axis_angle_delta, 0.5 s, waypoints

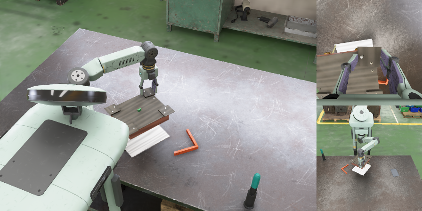R 758 5 207, -4 4 -100, 75 -65 -6, 58. Base. Camera -530 -610 1448, 67 29 -69, 39 -92 -1

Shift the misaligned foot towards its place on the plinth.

gripper: 4.5
base: 0.0 0.0 0.0
